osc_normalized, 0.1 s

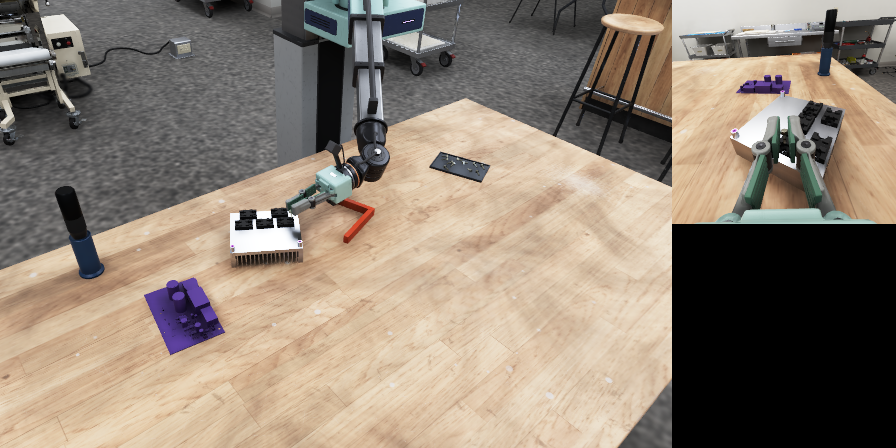R 613 -668 82, 0 -99 -13, -100 0 -1, 8. Base. Camera 1339 -1187 723, -59 52 -61, 64 77 4

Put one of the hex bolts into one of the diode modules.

[0.005, 0.005, -0.009, 0.004, 0.009, -0.007, 1.00, 0.000, 0.000, 0.000]
